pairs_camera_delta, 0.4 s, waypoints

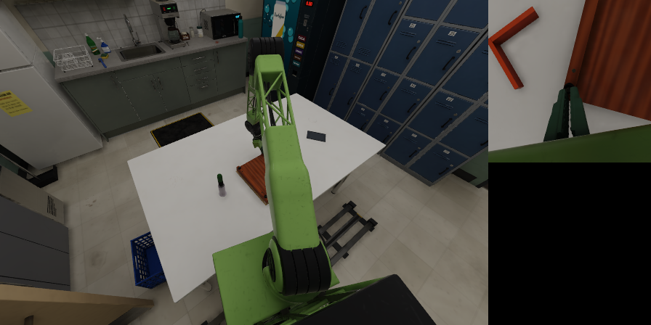R 140 -68 1240, 33 72 61, -44 69 -58, 6. Base. Head -19 50. Camera 964, 0 -64 -77

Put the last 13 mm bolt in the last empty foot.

position x=+0 y=+3 z=+3 grip=-6 | head pan=+0.1 tilt=+0.0
